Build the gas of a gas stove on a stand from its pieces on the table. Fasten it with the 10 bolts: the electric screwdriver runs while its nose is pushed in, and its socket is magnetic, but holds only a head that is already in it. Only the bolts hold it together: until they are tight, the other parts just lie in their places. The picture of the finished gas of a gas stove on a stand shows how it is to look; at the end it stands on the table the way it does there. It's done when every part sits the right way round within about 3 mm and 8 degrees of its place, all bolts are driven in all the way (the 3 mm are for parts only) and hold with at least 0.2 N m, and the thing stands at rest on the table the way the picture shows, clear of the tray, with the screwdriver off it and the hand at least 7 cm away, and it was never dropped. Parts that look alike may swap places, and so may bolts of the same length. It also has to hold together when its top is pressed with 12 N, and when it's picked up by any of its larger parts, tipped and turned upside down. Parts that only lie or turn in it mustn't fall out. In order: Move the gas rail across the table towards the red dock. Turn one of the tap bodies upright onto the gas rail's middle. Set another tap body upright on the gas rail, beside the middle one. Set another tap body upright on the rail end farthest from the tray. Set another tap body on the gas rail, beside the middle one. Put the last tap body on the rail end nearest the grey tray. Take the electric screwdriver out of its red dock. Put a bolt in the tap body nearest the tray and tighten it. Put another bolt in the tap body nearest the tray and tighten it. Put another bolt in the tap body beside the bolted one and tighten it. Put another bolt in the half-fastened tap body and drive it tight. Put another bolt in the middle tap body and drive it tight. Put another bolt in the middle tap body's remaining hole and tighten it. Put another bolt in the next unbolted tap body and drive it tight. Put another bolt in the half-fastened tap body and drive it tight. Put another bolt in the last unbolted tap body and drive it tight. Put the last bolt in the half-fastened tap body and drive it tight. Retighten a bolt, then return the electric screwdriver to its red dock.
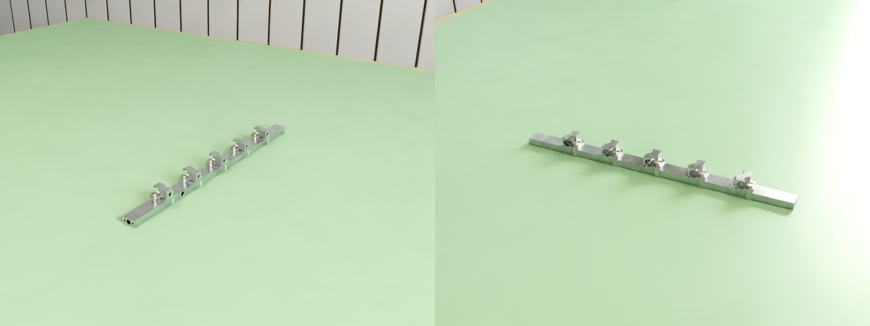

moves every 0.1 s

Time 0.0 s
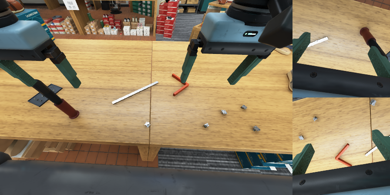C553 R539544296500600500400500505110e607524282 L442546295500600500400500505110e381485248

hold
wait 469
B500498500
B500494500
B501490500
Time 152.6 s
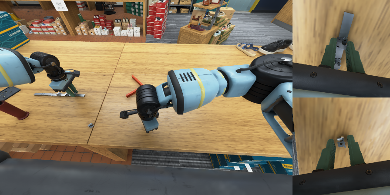C553 R501616294499600500463500593017e576542295 L394615344500600500496500400019e374535274

hold
hold
hold
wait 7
R500500501496500498500
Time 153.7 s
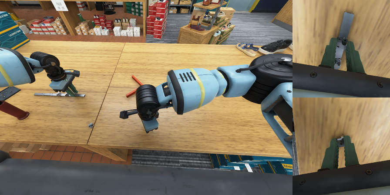C553 R501616294500600499463501593012e576542295 L394615344500600500496500400019e374535274

R500499502491500496500
R499499502487500495500
R499499502485500494500
R499500503483500493500
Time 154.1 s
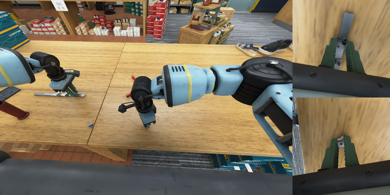C553 R501615295508597479464523591012e572544296 L394615344500600500496500400019e374535274

R498500503483500493500
R499500502483500493500
R499499502483500493500
R499500502484500494500
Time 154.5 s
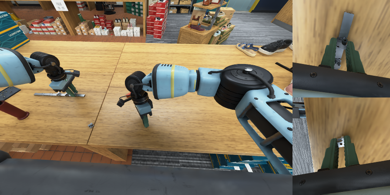C553 R501615296518587454468549581012e563549296 L394615344500600500496500400019e374535274

R499500502486500495514
R500500501491500496510
R500500501
hold
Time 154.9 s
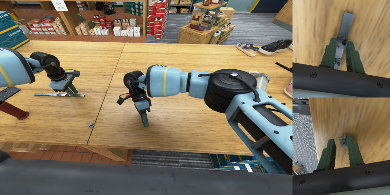C553 R500615296521581445470559575022e557552295 L394615344500600500496500400019e374535274

R500501500501500500500
R500502500506500502500
R500503501512500505503
R500502501516500506500
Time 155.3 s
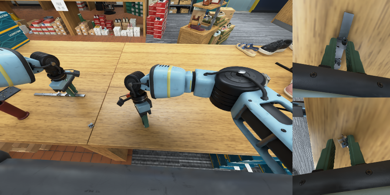C553 R500616297517588455468548582025e560550295 L394615344500600500496500400019e374535274

R500502501517500507500
R500503501517500507500e520486501
R500503501517500507503
R500503501516500507500
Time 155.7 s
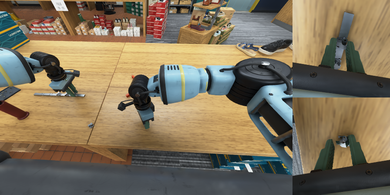C553 R500617297508598480464522591028e569545296 L394615344500600500496500400019e374535274

R499503501515500506500
R499503502514500506500
R498502503512500505500
R498501503507500503500
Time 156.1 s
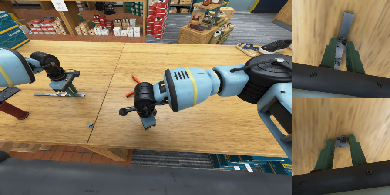C553 R500618298500600499463501593028e574542295 L394615344500600500496500400019e374535274

hold
hold
R500500500500500500472
hold
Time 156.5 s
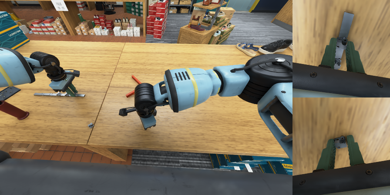C553 R500618298499600500463500593019e574542295 L394615344500600500496500400019e374535274

hold
hold
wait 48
L500501500500500500515
R500495500 L500501500500500500511
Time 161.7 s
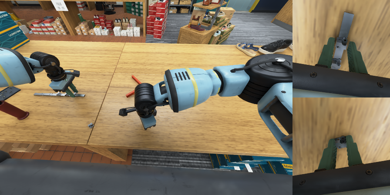C553 R500618298499600500463500593020e574542295 L394615343500600500496500400026e374535274

R501487501
R505478506500504500500 L500495500
R511473512500508500500 L501487500
R519476521500510500500 L505475500
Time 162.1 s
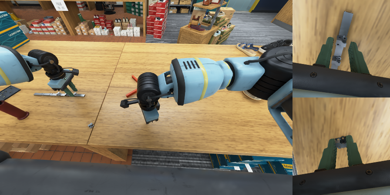C553 R502610300499600500469500595020e578537295 L395613343500600500496500400030e374534273

R526483529500511500500 L510466499
R529489534499511500500e522492494 L518463498
R530492536500511500500 L526464498
R530494536500511500500 L531466497
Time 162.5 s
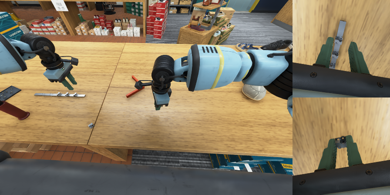C553 R516604317499600499487500599020e587534293 L404596343500600500496500400030e374528273

R530494535500510500500 L533467496
R530493534500510500500 L533466496
R529494532501509500500 L532467496e511482506
R522496526501507500500 L530468497
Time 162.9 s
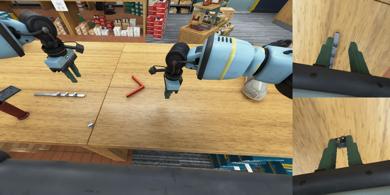C553 R529601331498600500501500600020e593534290 L418581341500600500496500400030e378521275

R514497517500505500500 L528470497
R507497509500503500500 L522476498
R503500503 L514485499
L507492499
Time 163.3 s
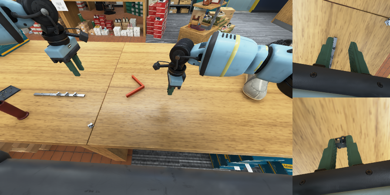C553 R531600334498600500505500600020e594534290 L426572340500600500496500400030e382516277

hold
hold
hold
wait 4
B500502500
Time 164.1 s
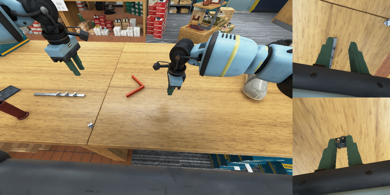C553 R531600334498600500505500600020e594534290 L427571340500600500496500400030e382516277

B500505500
B500507500
B500509500
B500512500
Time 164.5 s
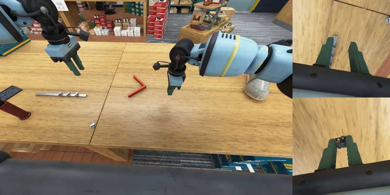C553 R531600334498600500505500600020e595534290 L427571340500600500496500400030e383516277

B500514500
B500516500
B500518500
B500520500
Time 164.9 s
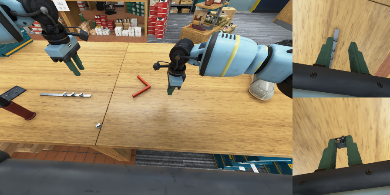C553 R531600334498600500505500600020e595534290 L427571340500600500496500400030e383516277

B500521500
B500523500
B500525500
B500527500
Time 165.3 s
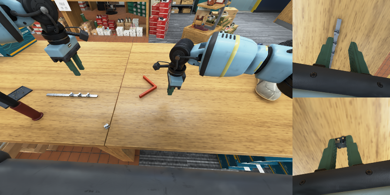C553 R531600334498600500505500600020e596534290 L427571340500600500496500400030e383516277

B500529500
B500531500
B500532500
B500533500
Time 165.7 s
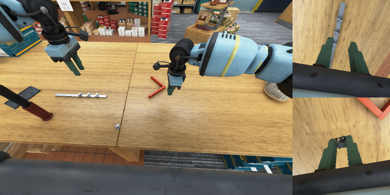C553 R531600334498600500505500600020e594534290 L427571340500600500496500400030e382516277

B500534500
B500536500
B500537500
B500537500
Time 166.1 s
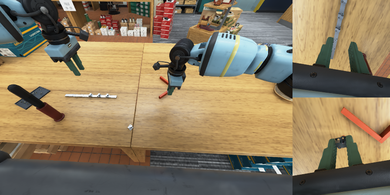C553 R531600334498600500505500600020e596534290 L427571340500600500496500400030e384516277

B500538500
B500539500
B500539500
B500539500
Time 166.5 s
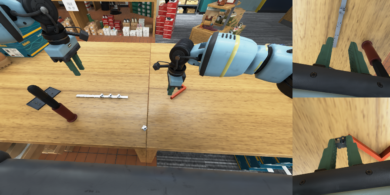C553 R531600334498600500505500600020e597534290 L427571340500600500496500400030e384516277

B500540500
B500540500
B500540500
B500540500
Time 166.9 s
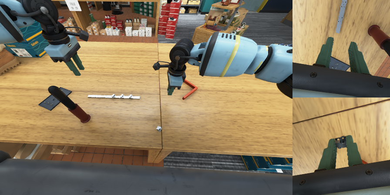C553 R531600334498600500505500600020e597534290 L427571340500600500496500400030e384516277

B500540500
B500539500
B500538500
B500538500
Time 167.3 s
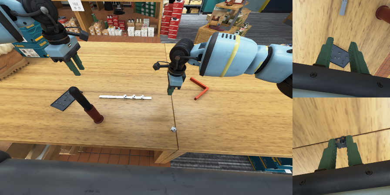C553 R531600334498600500505500600020e596534290 L427571340500600500496500400030e384516277

B500538500
B500537500
B500535500
B500534500
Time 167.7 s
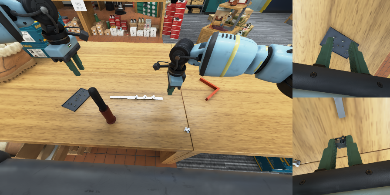C553 R531600334498600500505500600020e596534290 L427571340500600500496500400030e384516277

B500533500
B500532500
B500530500
B500528500
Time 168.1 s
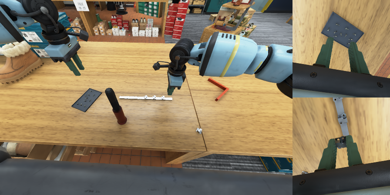C553 R531600334498600500505500600020e595534290 L427572340500600500496500400030e382516277

B499527500
B499525500
B500523500
B501521500
